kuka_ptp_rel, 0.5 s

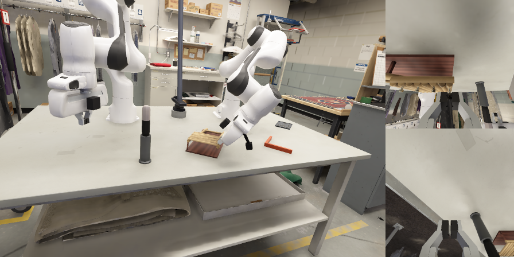R joints -30 12 14 129 -4 39 -66, 577 -506 171, 0 1 -100, -80 60 1, 3. L joints -4 49 36 98 10 49 -112, 600 -3 83, -36 -46 -81, 79 -61 -1, 6. Camera 1292 -425 406, -87 36 -33, 35 93 10

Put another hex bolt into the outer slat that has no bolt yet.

R: GRIP(6.4)
L: PTP_REL {A1 0.03, A2 0.28, A3 -0.11, A4 -0.27, A5 -0.10, A6 0.04, A7 -0.08}
L: GRIP(3.8)
